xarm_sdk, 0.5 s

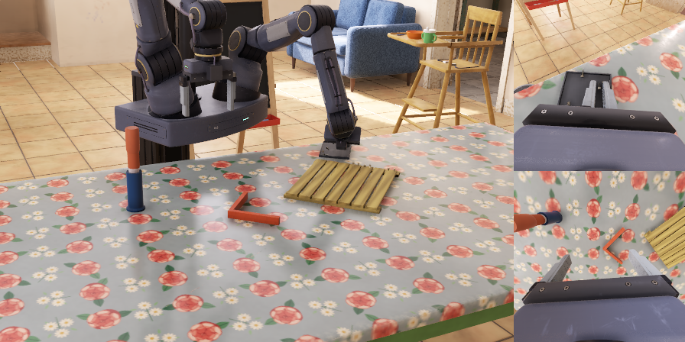R 433 -372 1022, 0 0 -100, 34 94 0, 110. L 428 263 778, -39 73 -57, 88 47 0, 12. Base. Camera 1514 -1470 1446, -60 72 -36, 76 65 2
right.set_servo_cartesian([432.9, -372.0, 1022.2, 179.9, 0.1, 160.1])
right.set_gripper_position(849)
left.set_servo_cartesian([428.4, 262.7, 778.0, 180.0, -55.6, 118.3])
left.set_gripper_position(94)
base.move(0.0, 0.0, 0.0)

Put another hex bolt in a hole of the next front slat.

right.set_servo_cartesian([433.0, -371.6, 1022.4, 179.9, 0.1, 160.1])
right.set_gripper_position(850)
left.set_servo_cartesian([428.5, 263.3, 777.6, 180.6, -55.2, 117.8])
left.set_gripper_position(1)
base.move(0.1, 0.1, 0.0)
